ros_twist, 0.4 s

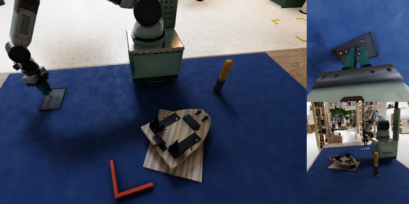R 82 -556 41, 1 4 -100, -96 29 0, 16. Camera 740 -129 633, -65 12 -75, 16 99 2

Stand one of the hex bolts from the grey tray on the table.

twist: {linear: {x: 0.003, y: 0.000, z: -0.030}, angular: {x: 0.03, y: 0.00, z: 0.08}}
gripper: {position: 0.011}
